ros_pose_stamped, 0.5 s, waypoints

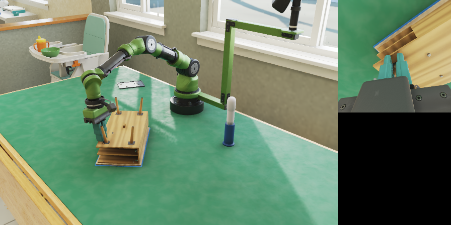R 556 125 91, -4 10 -99, -93 -36 0, 11. Camera 1105 1139 717, -59 -68 -42, -76 66 0
pose: {position: {x: 0.5564, y: 0.1255, z: 0.0914}, orientation: {x: -0.822, y: 0.566, z: 0.044, w: 0.032}}
gripper: {position: 0.0110}

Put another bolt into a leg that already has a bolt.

pose: {position: {x: 0.5593, y: 0.1181, z: 0.1007}, orientation: {x: -0.823, y: 0.566, z: 0.044, w: 0.031}}
